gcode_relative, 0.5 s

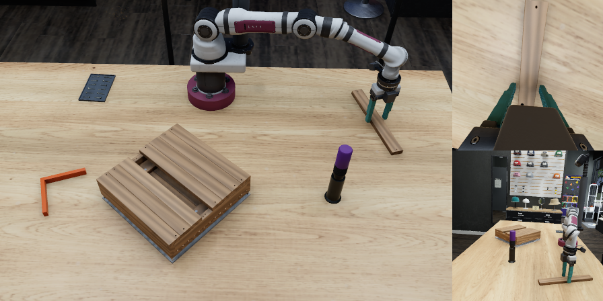R 118 561 22, 0 0 -100, 28 -96 0, 50. Camera 1241 123 1080, -67 -4 -74, -5 100 -1

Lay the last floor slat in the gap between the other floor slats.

G91 G1 X0.1 Y0.0 Z2.1 A0.0 B0.0 C0.0 S27.2
